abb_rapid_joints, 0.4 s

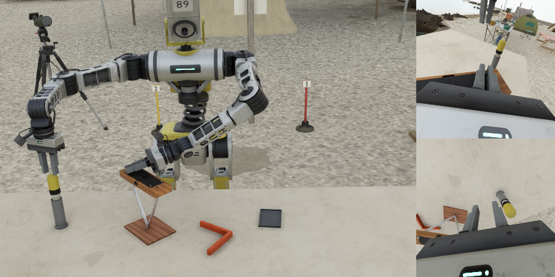R joints 88 47 -87 54 -92 91 27, 557 -407 272, 0 0 -100, -33 -94 0, 30. L joints 80 9 -120 88 -63 -23 -33, 451 -178 220, 33 -92 -22, -94 -33 -2, 6. Torso joints 488. Base. Camera 1914 204 922, -92 -7 -38, -5 100 -4
T_ROB_R: MoveAbsJ [88.4,46.6,-86.8,54.2,-92.0,91.1,26.8], vmax, fine, tool0;
T_ROB_R: g_MoveTo 29.9;
T_ROB_L: MoveAbsJ [80.4,9.3,-120.3,88.3,-62.5,-22.5,-33.3], vmax, fine, tool0;
T_ROB_L: g_MoveTo 6.0;
Set_torso [487.7];
Set_base [0.0,0.0,0.0];

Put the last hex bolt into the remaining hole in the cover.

T_ROB_R: MoveAbsJ [88.4,46.6,-86.8,54.0,-92.0,91.0,26.7], vmax, fine, tool0;
T_ROB_L: MoveAbsJ [80.0,9.2,-120.1,87.7,-63.3,-22.1,-32.8], vmax, fine, tool0;
T_ROB_L: g_MoveTo 3.4;
Set_base [-0.1,0.0,0.0];
